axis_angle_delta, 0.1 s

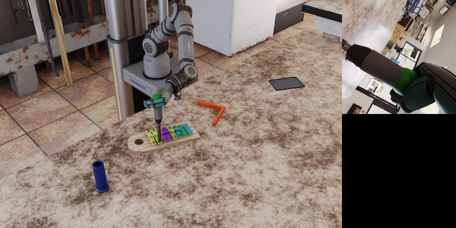R 464 -378 204, -47 -86 -22, 85 -50 16, 0, tips 12 36 101, 17 40 103, 4 36 101. Base. Camera 1393 -1051 967, -62 53 -58, 66 75 -3

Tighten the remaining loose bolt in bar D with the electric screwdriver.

position: -0.1 -0.1 -0.5; rotation: -0.42 0.90 0.06 0.5; thumb: 0.7 1.9 -0.8; index: -0.2 -2.3 -1.5; middle: 0.0 -0.1 -0.1
